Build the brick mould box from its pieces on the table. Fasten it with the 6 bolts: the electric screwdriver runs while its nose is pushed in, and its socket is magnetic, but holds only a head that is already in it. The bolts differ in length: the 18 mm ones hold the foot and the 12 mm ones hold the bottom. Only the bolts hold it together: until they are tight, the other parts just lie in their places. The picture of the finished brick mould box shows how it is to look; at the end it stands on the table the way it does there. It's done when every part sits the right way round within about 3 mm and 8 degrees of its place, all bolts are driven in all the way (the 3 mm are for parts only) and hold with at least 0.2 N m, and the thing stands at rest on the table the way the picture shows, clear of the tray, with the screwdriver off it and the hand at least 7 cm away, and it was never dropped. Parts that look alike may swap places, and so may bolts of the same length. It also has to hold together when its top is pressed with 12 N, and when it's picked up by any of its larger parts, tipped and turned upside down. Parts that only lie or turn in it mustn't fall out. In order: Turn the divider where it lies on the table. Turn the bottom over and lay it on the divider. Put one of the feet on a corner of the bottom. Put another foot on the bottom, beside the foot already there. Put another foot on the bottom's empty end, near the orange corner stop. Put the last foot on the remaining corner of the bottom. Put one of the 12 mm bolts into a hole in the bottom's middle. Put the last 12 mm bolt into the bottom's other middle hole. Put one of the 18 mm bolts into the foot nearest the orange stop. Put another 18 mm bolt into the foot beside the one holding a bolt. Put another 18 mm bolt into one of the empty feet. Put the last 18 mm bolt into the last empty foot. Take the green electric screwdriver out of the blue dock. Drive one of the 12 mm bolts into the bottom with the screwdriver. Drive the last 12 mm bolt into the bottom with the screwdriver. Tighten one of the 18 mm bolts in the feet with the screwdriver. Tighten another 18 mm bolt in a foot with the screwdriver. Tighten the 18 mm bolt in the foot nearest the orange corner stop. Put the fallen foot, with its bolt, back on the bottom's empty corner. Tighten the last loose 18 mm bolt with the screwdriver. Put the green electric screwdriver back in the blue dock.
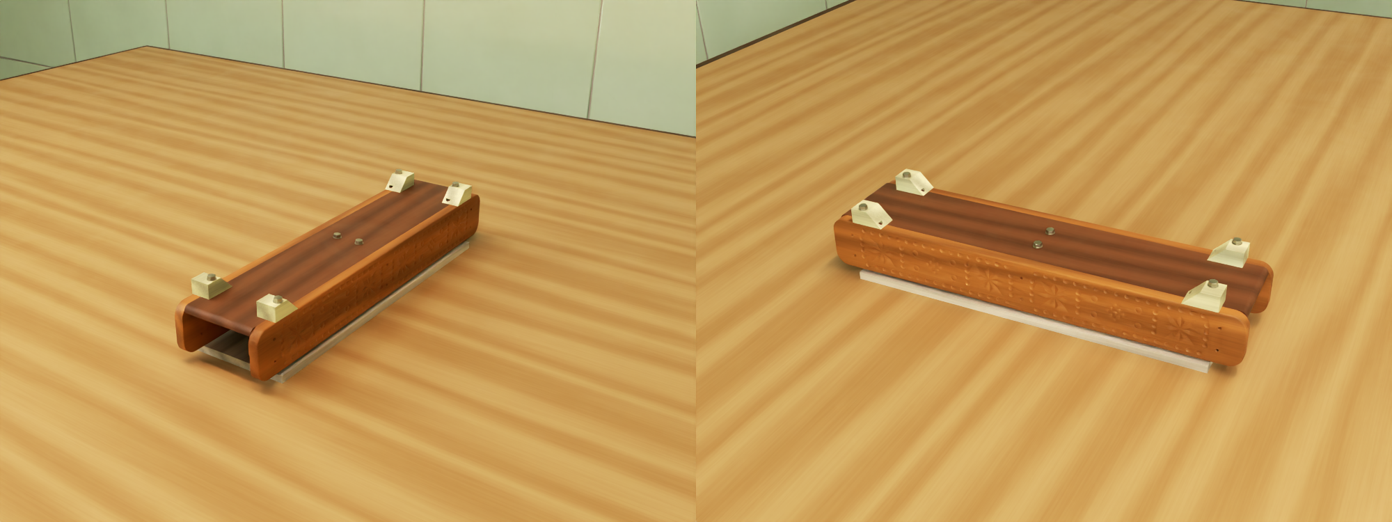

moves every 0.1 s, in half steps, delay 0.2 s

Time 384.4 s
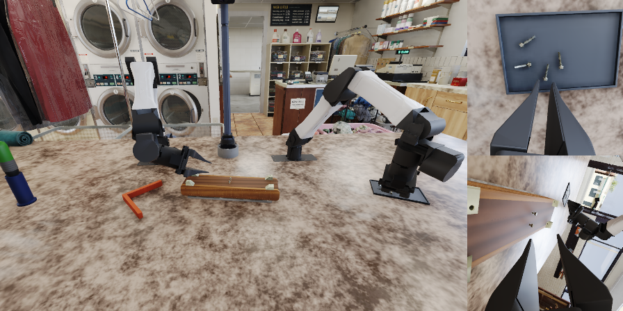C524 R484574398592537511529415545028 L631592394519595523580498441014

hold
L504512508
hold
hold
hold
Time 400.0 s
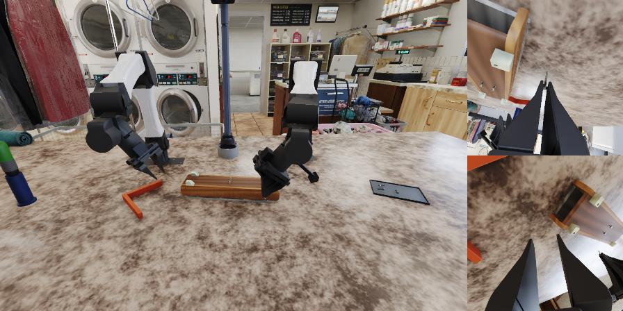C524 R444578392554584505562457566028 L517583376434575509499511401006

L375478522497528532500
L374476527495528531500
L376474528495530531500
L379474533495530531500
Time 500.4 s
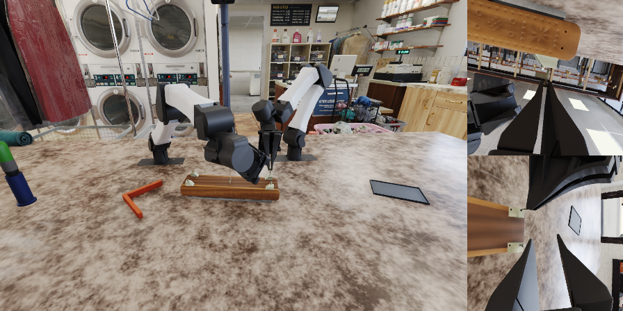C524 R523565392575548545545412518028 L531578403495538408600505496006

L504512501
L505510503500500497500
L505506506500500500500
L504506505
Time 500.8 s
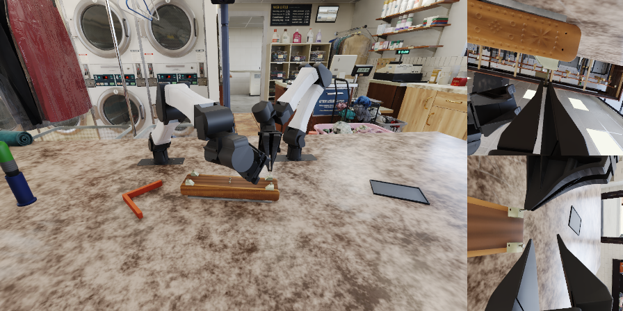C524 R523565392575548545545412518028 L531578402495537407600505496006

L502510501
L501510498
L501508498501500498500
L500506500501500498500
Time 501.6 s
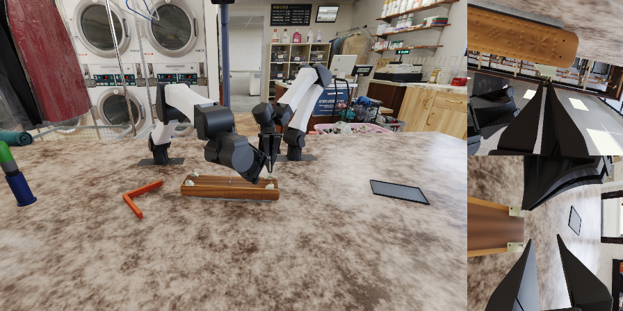C524 R523565392575548545545412518028 L532580402495537407600505496006

hold
hold
hold
hold
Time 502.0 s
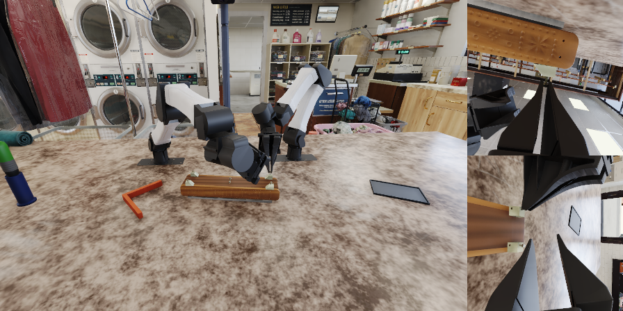C524 R523565392575548545545412518028 L532580402495537407600505497006

hold
hold
hold
hold
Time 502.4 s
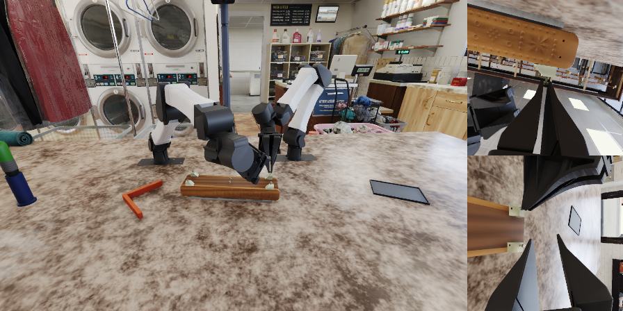C524 R523565392575548545545412518028 L532580402495537407600505497006

hold
hold
hold
hold
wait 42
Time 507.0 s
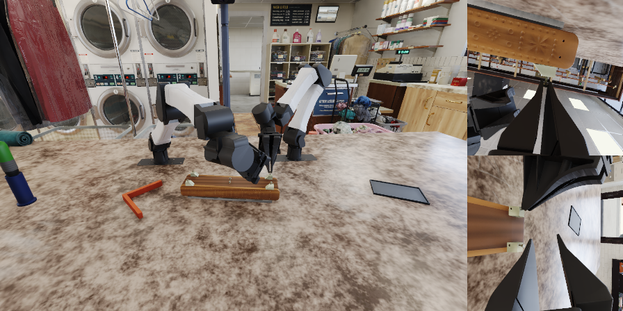C524 R523564392576548545545412518028 L532580402495537407600505497006

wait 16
R501484498
R490472493493502500500 L500506500
R476456486495508504504 L500510500501502498508
R451448483493514510500 L501510498
R427446479489522516500
R403452479483528520500 L500498500500500500500
R389462481482532522505 L500486500499500502500
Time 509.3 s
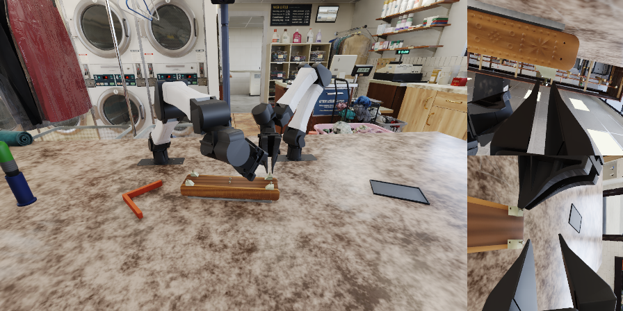C524 R518560390576552540549415517032 L531580402494537407600505496014

R380476487481532523500 L500476500
R376488492483534525504 L498466496
R373494497482534526500 L504462491507500505500
R372494498480532525504 L514466490519502511496
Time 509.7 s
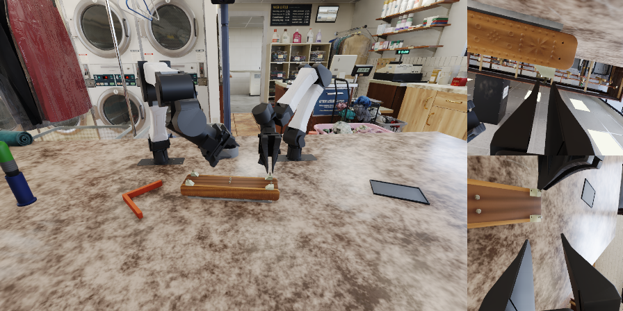C524 R497554386573566519564425515041 L532579403494538408600505496014

R373494497477532526500 L531482495536502518500
R373496497477532526503 L541498504550504523500
R375496498477534526500 L535508512561508528500
R372496501477534526504 L520506514562510533497
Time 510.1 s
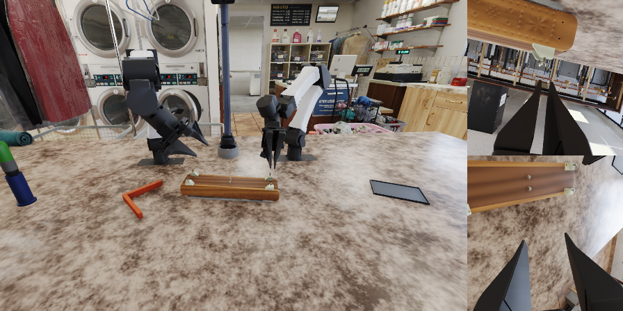C524 R477554386564577499576436509045 L534575401491548412599510495010

R374498502479534527500 L493496503560512540505
R374502502478532528504 L471486489558512543500
R374504502478532528500 L440476480556516542500
R370504505478534528504 L414472477552518537495
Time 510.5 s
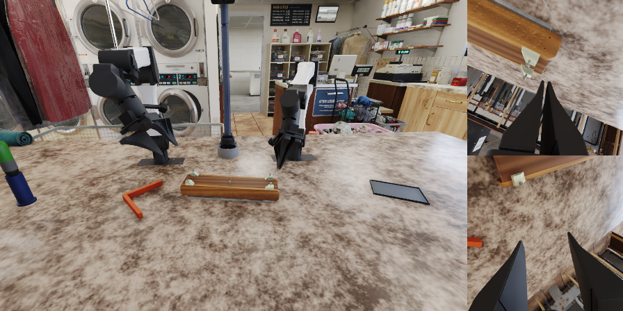C524 R454553385548584475587450498052 L538577403474574438595531497005

R369502506478534528500 L405482475547518528500
R367500505477534530504 L411500474541516519500
R367500505477534530500 L426520480531512512500
R372498506478534528504 L444532486521508508500
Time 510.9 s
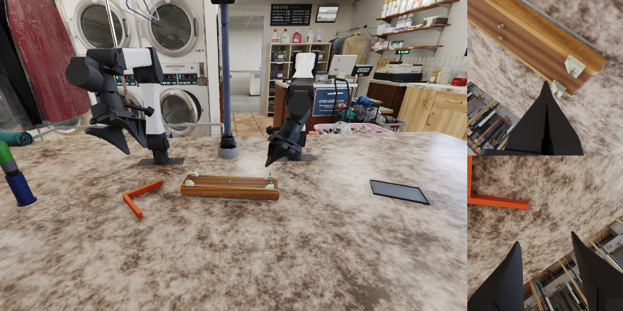C524 R430554385525586456592465484060 L525573399450580468585553501000

R372492508479532530500 L465536498514506505500
R371488510481532531500 L477534501508504503500
R368486511481534531500 L487522501
R366490511480534532500 L493514503503500502500
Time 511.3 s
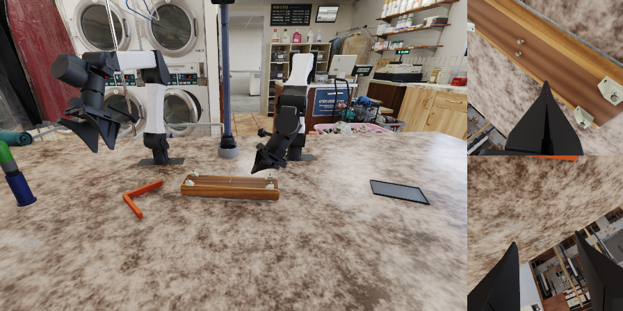C524 R406553386498581441592479467068 L514578396444581484582557504000

R366492517482534533500 L495512507
R369496521482534533505
R370500522483532532500
R373504521485532531500
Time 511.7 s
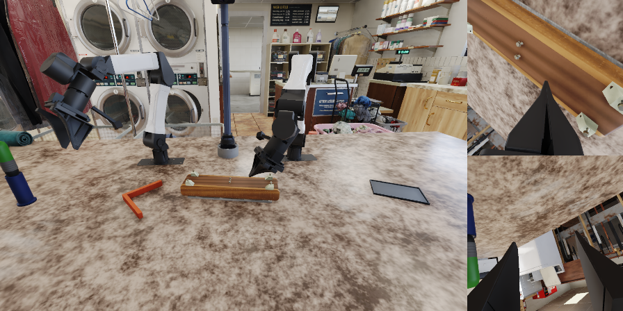C524 R378551388465568436585493447068 L513580396443581484582558503000

R381504520488530528497
R393506518489528526500
R408512516492524521500
R426516515496520517500
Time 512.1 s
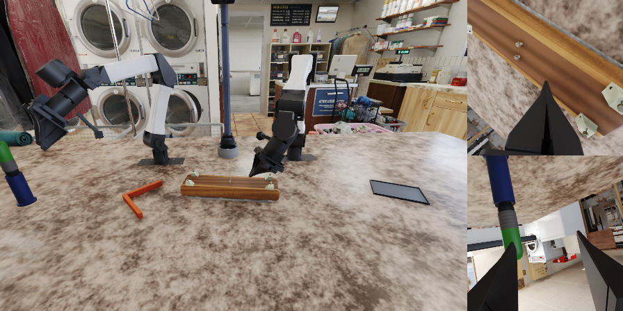C524 R355551391441552438573502432070 L513580396443581484582558503000

R444518510498514510500
R459520506500508507500
R475518504
hold
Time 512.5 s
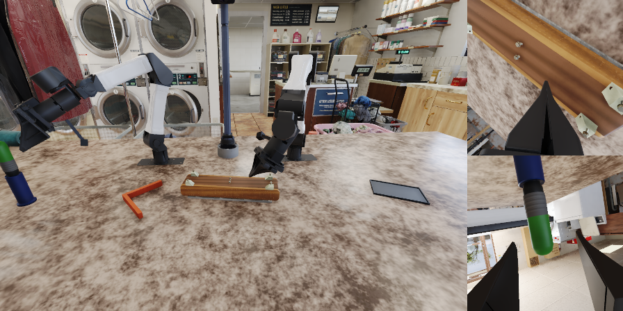C524 R343552393430543443565505424070 L513580396443581484582558503000

hold
R495510504
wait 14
R487510494500502500500
R472512478496500499500
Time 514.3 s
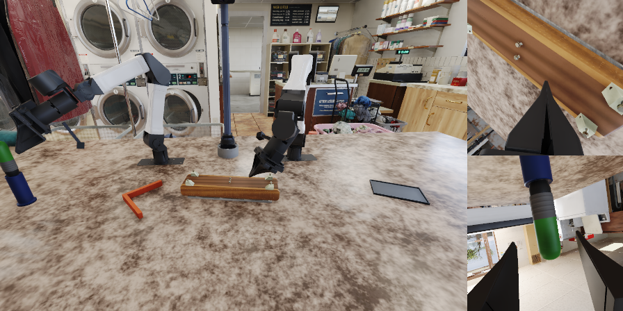C524 R341553393429542444564506424070 L513580396443581484582558503000

R463518469
R464518468496502499494
R468512473
R469510478495502504492
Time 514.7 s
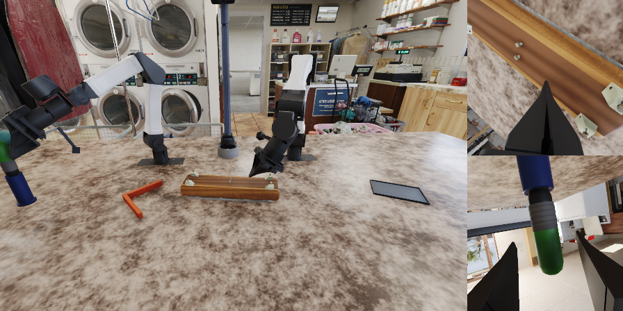C524 R337557389430543443565505424070 L513580396443581484582558503000

R475508480496500502500
R478504482
R482500487
hold
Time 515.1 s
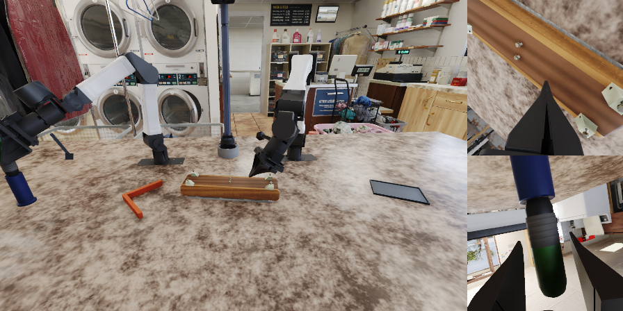C524 R333560386430542443564504423056 L513580396443581484582558503000

hold
R492494494497500500460
R492494494497500500460
R493494495496500502460
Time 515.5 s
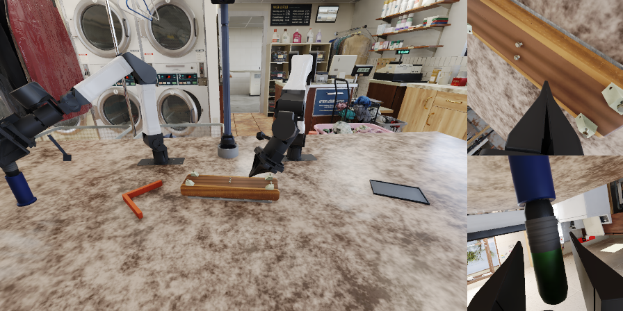C524 R332561385430543443564504423047 L513580396443581484582558503000

R492494497497500500467
hold
R492470494494500505500
R491430489488500514500
R492398487485500514500
R492374490484502516500
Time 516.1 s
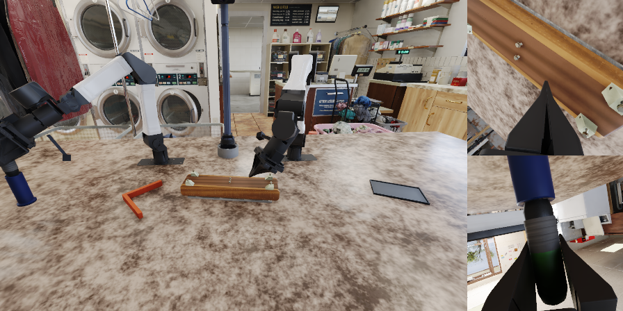C524 R332560384430543443565504424033 L513580396443581484582558503000

R493350493
R492334494
R490338490483500517500
R489356488487500515500
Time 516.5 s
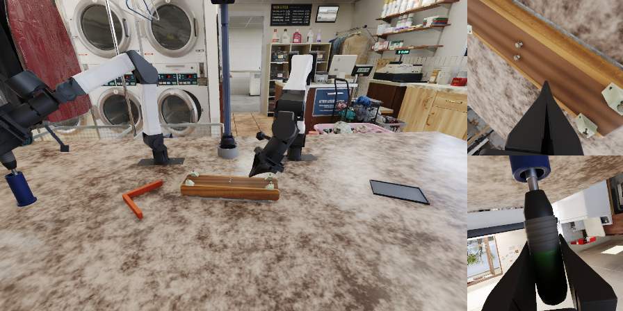C524 R333548385430544444564504423033 L513580396443581484582558503000

R491378489488500514500
R490396490
R490418490
hold
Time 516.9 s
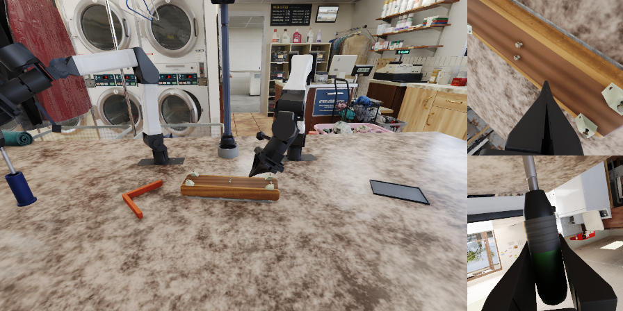C524 R333533385429542443564504424033 L513580396443581484582558503000

hold
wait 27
R498454489489498512500
R518454488491492513500
R542452488491484513500
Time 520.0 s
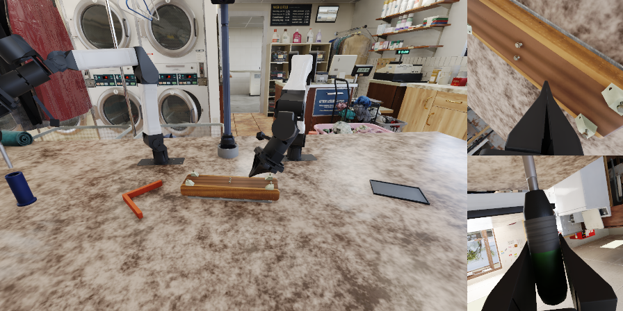C524 R334531385430542443565504424033 L513580396443581484582558503000

R572454487491476513500
R596456489491470513500
R610456489491466513500
R617460489490464510500
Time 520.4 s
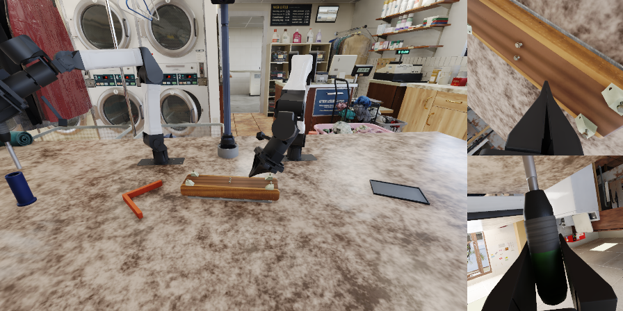C524 R343532384436544437572505430033 L513580396443581484582558503000

R623466488491464509500
R623474488491462509500
R620478489491462509500
R617482489491464506500
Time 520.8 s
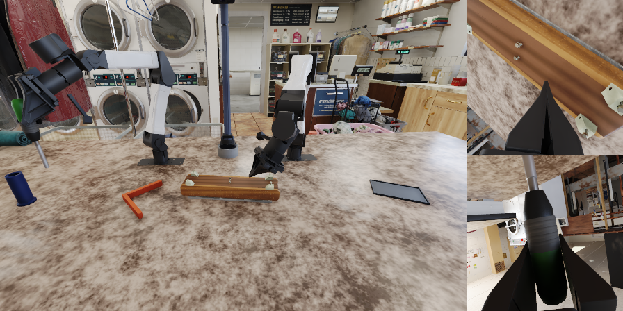C524 R368532382453545424587506450033 L513580396443581484582558503000

R617482489491464506500
R617480494489466505500
R616478498489466505500
R616476501489464502500
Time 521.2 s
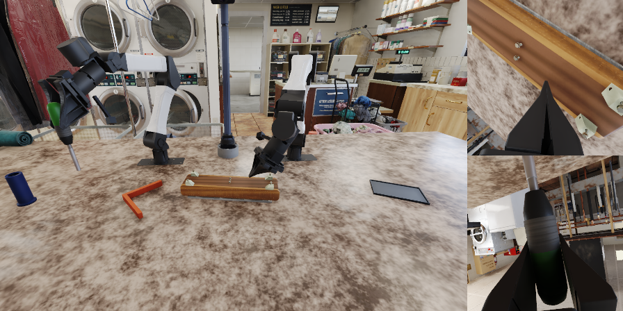C524 R388535382470547417595505469033 L513580396443581484582558503000

R619478500489464502500
R620482499490464500500
R621490494493462500500
R620484489491464499500
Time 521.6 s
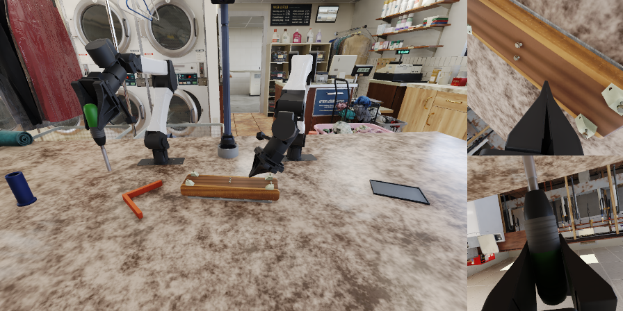C524 R411536383491549413600505492033 L513580396443581484582558504000

R624466484485464497500
R627456482482464495500
R631454484483466493500
R633454491482466490500
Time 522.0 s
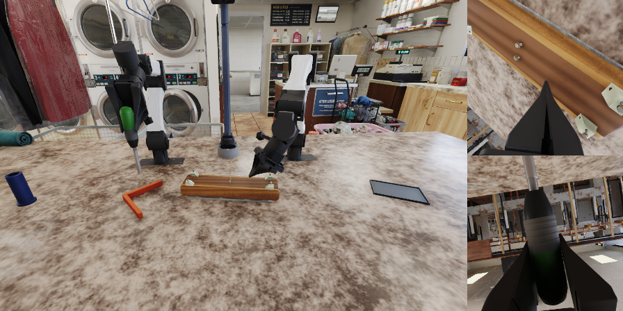C524 R434539384513551415598504518033 L513580396443581484582558504000

R634452493482466490500
R635452495484466489500
R639452497485466487500
R640452498485466487500
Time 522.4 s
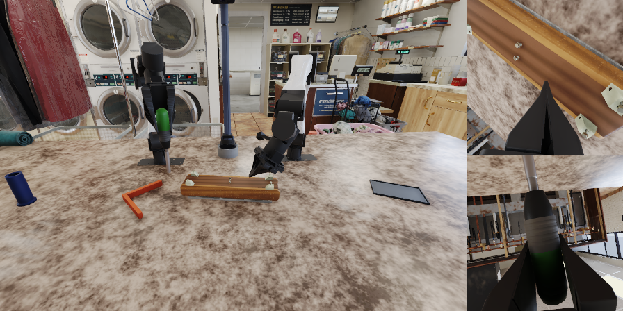C524 R460540386536552423590503544033 L513580396443581484582558504000

R640454498485464490500
R635454495485466490500
R631456491486466488500
R621460491488468486500
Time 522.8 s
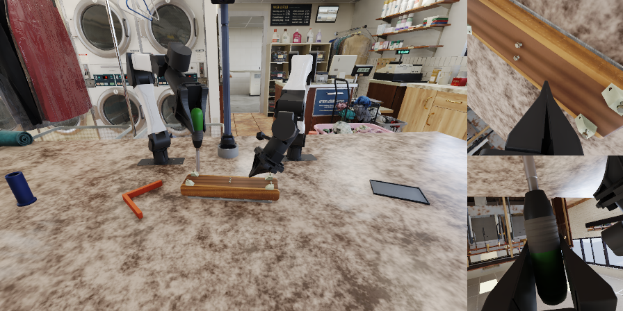C524 R484540389553553434577502563033 L513580396443581484582558504000

R608464492488472486500
R590466497488476486500
R572466499486482485500
R556472500489486485500
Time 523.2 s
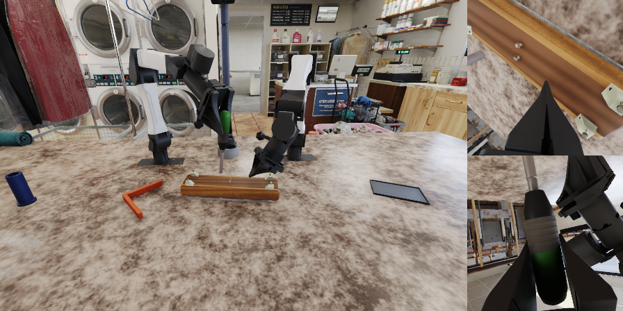C524 R499542390563554444567501575033 L513580396443581484582558504000

R543480501489490488500
R532484503
R522476503489494488500
R517466500488496486500
